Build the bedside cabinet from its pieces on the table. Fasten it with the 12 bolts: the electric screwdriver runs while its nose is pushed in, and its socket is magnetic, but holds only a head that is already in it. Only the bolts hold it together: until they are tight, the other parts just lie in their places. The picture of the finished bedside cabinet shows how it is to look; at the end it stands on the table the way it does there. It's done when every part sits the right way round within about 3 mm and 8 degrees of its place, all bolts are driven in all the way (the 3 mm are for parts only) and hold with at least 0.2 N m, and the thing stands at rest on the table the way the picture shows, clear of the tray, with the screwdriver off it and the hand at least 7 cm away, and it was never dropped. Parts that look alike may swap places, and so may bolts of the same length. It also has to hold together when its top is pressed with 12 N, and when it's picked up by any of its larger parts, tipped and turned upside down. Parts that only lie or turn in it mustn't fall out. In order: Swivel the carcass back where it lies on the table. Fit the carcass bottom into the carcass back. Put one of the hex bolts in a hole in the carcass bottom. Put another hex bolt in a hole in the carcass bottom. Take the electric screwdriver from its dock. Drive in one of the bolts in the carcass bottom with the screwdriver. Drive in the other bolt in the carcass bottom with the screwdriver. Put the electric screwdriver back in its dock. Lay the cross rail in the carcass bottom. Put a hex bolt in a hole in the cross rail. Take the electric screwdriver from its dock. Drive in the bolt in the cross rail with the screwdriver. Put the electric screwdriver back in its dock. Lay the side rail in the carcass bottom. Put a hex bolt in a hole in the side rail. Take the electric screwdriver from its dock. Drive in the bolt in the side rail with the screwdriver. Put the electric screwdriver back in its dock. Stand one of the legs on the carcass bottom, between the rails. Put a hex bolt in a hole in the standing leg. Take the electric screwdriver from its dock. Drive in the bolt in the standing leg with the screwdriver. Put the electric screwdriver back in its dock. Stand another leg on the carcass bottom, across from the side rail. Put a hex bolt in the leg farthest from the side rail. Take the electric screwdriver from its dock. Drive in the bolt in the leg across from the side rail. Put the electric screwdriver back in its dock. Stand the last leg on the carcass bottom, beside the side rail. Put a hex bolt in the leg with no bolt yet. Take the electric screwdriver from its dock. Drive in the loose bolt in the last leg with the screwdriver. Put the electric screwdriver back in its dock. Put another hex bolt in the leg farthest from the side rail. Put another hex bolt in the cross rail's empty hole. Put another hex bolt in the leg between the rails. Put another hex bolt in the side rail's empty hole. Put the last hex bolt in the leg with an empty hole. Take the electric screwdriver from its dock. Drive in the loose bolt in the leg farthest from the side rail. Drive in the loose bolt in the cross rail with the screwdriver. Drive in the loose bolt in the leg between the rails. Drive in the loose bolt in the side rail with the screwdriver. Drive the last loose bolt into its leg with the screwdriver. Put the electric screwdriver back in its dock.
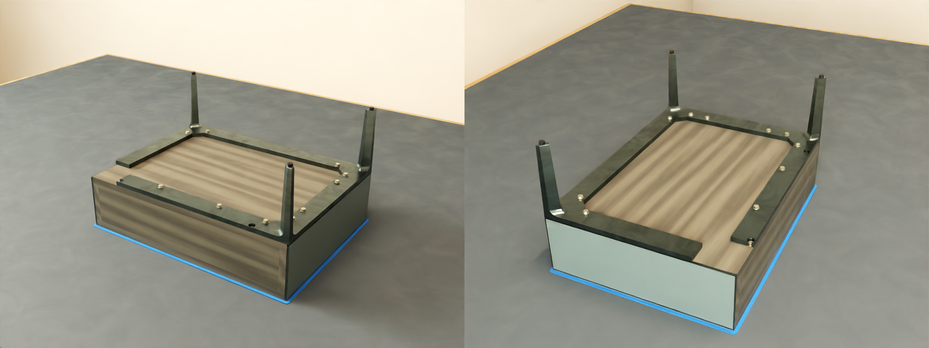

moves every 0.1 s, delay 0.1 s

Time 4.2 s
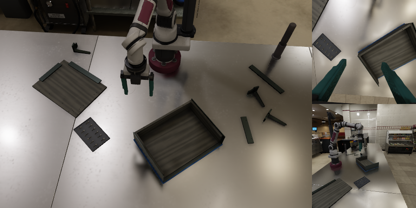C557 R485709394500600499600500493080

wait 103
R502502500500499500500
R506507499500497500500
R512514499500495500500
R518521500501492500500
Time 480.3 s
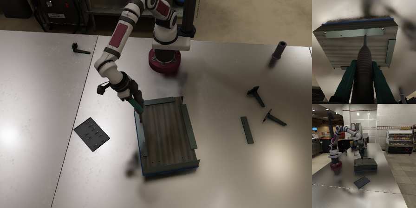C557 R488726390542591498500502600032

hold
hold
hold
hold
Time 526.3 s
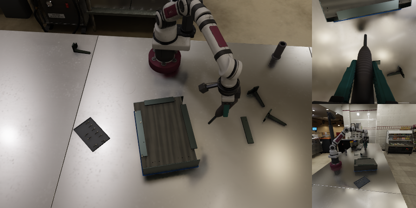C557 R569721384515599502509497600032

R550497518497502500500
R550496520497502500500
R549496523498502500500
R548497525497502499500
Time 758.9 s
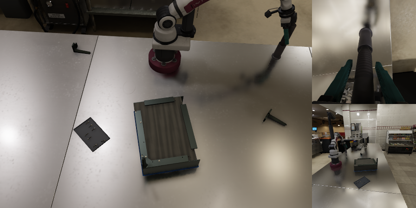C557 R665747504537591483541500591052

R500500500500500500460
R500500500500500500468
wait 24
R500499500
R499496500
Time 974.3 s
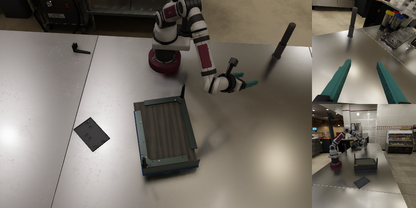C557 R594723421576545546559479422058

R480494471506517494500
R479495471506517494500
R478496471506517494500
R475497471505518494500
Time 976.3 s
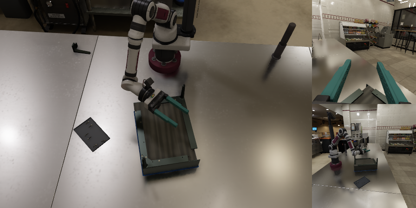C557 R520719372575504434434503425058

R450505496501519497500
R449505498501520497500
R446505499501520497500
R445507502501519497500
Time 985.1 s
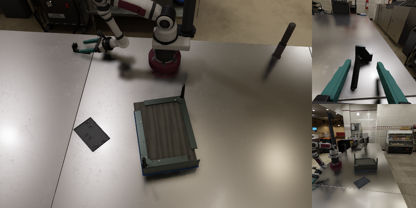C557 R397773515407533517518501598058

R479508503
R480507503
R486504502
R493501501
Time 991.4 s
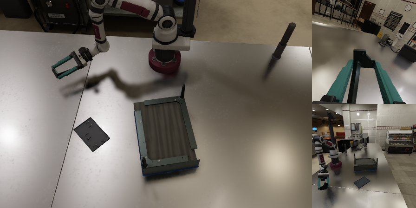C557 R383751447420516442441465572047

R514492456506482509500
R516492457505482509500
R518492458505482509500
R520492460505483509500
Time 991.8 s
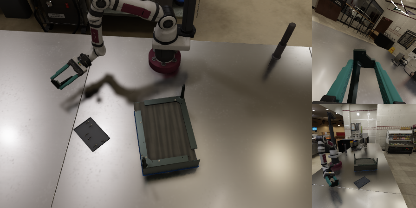C557 R388748432433513427431452555047

R521493461505483510500
R523493462504483510500
R525494463504483510500
R527494465504483510500
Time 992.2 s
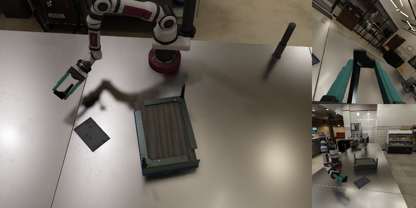C557 R398745413452510413428438532047

R528494466504483510500
R527495469504483511500
R527495471503483511500
R528495472503484511500
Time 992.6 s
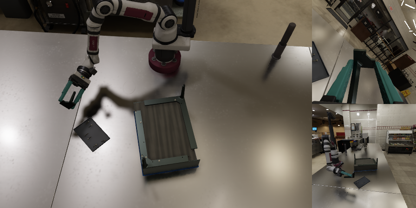C557 R409743399472510404434426511047

R529496473503484511500
R530497475502484512500
R531498477502484512500
R533498480502484512500
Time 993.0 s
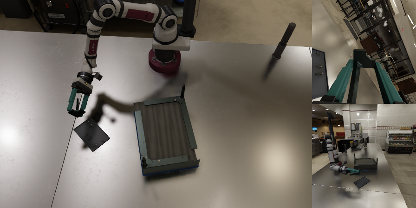C557 R420741390490511401444417496047

R533497482502484512500
R533498482501484512500
R533499483501484512500
R532498484500484512500
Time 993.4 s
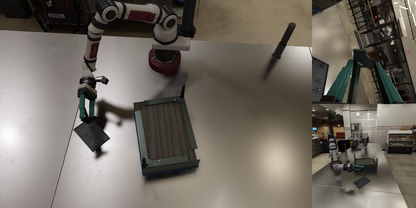C557 R435740380513514402465408482047

R532498485500484512500
R533498487500485512500
R533499489500485512500
R532500491499485512500
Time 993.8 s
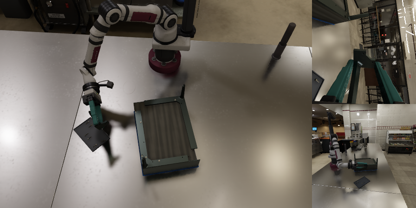C557 R449740375531518407486404476047

R531501493499484512500
R530502494499485512500
R529502494498485512500
R529503495498485512500
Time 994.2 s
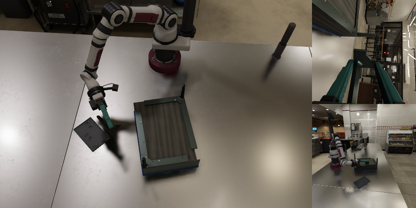C557 R462740371547524415508403477047

R528503495498485512500
R527504496498485512500
R526504497498485512500
R525504499497485512500
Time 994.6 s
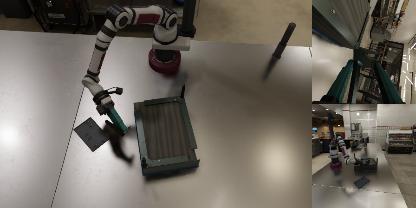C557 R473742369560531426530406484047

R524503500497485512500
R523504500497485512500
R522504501497485511500
R521503501496484511500
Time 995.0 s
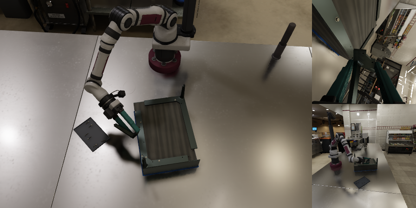C557 R484744369568540438548412497047

R520503501496484511500
R520504500496485511500
R519505501495485511500
R517505502495485511500
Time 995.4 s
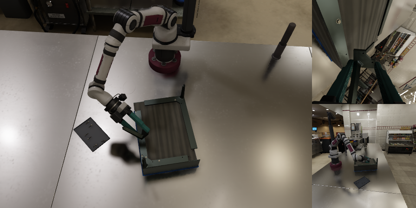C557 R492745369573548452560422514047

R516504502495485511500
R515503502495485511500
R515503502495485511500
R515504502495485511500
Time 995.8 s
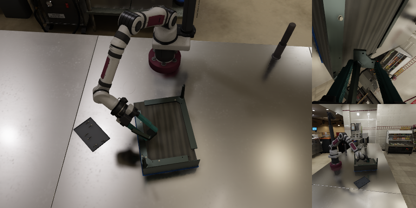C557 R499747370574557464567434534047

R514504502495485511500
R512504502495485510500
R512504502495484510500
R511504502494485510500
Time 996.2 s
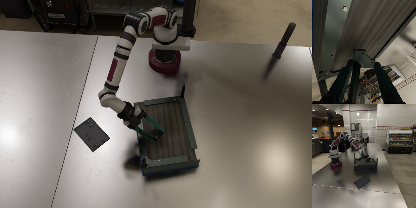C557 R504749371571566476566447553047

R510503501494485510500
R509503501494485510500
R508503500494484510500
R508502499494484510500
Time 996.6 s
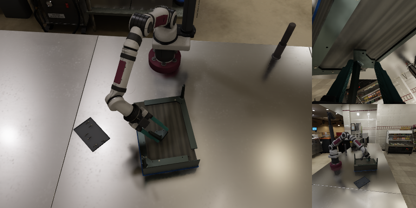C557 R509750372565574485559462571047

R507501498494485510500
R507501497494485510500
R507500497494485510500
R506500497494485510500
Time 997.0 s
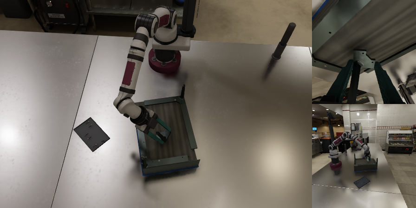C557 R511751371557581492547475584047

R505499496494485510500
R506500495494484509500
R505500496495487507500
hold
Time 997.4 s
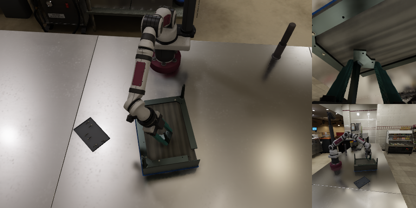C557 R514751369547588496529488595047

R501499500499499501500
hold
R500500500
hold
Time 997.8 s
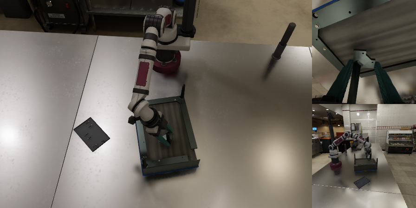C557 R515751369544590497525492597047

hold
R500500499499498501500
R502500498497492505500
R504502497496488507500
R504505496496489507500
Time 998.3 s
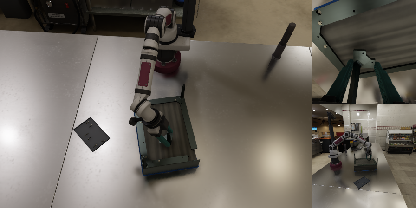C557 R515751368540592497518495598047

R504510497496492505500
R502515498
R501516499499498501500
R500513499
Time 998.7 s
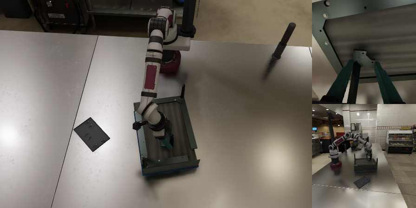C557 R516756367535594497508500600047

R499508499
R499504500
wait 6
R500502500500500500514
R500501500500500500511
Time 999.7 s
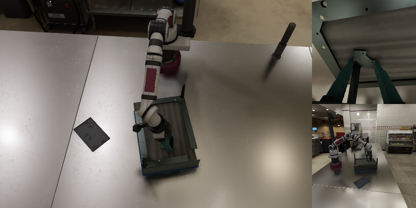C557 R516759367535594497507500600047

hold
R500500500
hold
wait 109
R499498500
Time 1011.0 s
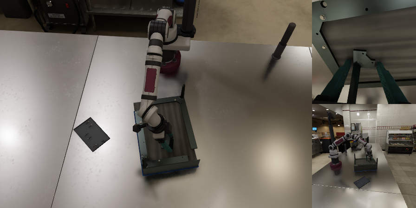C557 R516759367535594497507500600058

R498495500
R497490500
R496484501
R496479501
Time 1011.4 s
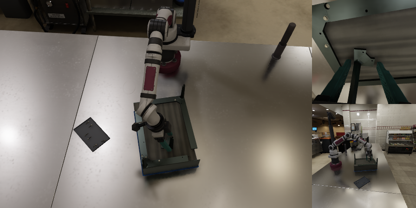C557 R515755367535594497508500600058

R496475501500502500500
R496472501501505501500
R496470501501508501500
R497471500501512501500
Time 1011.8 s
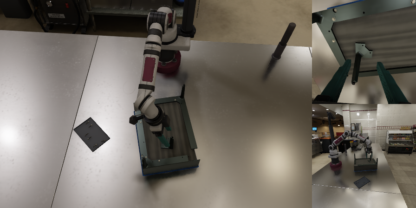C557 R513743368533594495514500599058

R498473500501515501466
R499475500500517501500
R499479500500518501500
R499483501500518501500
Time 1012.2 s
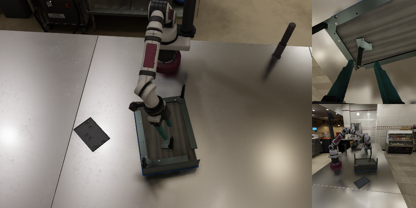C557 R513734368530595488534500594038

R500486502500519500500
R500490502500519499500
R499493502500518499500
R500498501500517499500
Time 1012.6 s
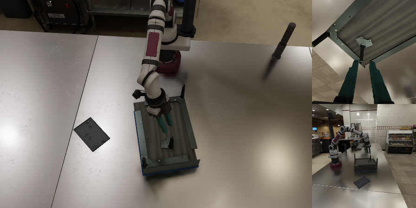C557 R512728368526594479561500579024

R501503500499515499500
R501508499499512499500
R502511499500508499500
R502512499500505500500
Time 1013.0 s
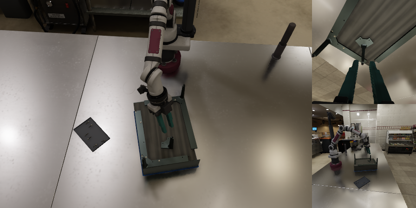C557 R513731368523594474574500567024

R502511498
R501507498
hold
hold
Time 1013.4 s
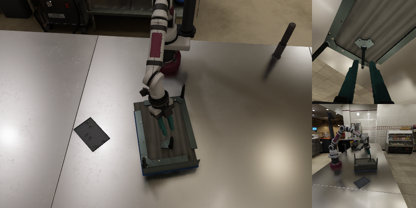C557 R513734367522594474576500565024

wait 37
R501501499
R502506498
R503512496
R504522494
R504528491
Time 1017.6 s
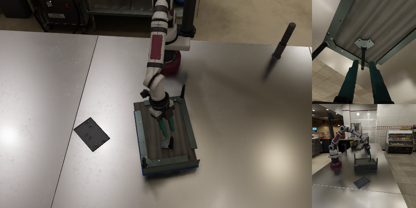C557 R514737366522594474576500565024

R506529491
R506525493500499500500
R504517495
R502509497
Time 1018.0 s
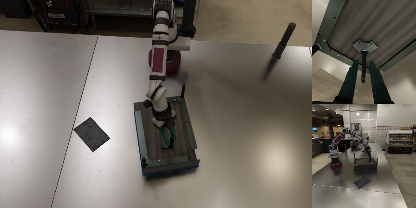C557 R516748363523594474575500566024

hold
R500501500
hold
R500500500500500500476
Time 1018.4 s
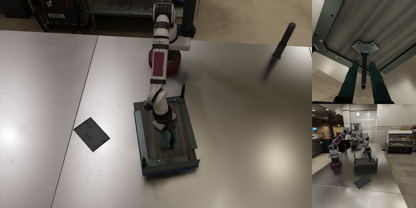C557 R517750362523594474575500566024

hold
hold
hold
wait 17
R500498500
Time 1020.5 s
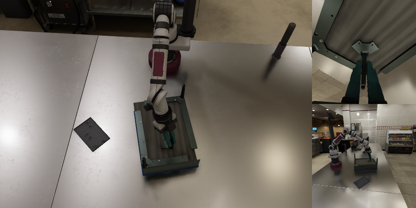C557 R517750362523594474575500566011

R500495500
R500490499
R501484499
R506481498500499500500
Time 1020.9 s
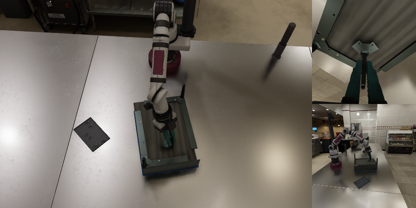C557 R517746362523594474575500566011

R512481494500497500500
R521484488500495500500
R529489484500492500500
R537495483500490500500
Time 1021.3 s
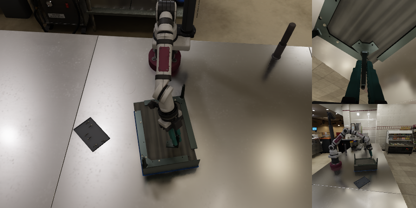C557 R523740359523594476571500570011

R542501482499489499500
R540507485499491499500
R533511489499492499500
R522513492499495499500
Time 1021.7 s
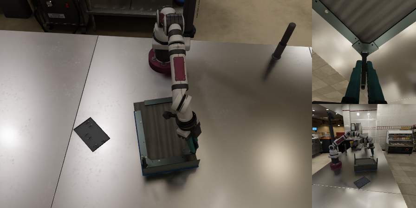C557 R539741352526594480561500579011

R512514496500497499500
R504513498
R500509499
R499505499
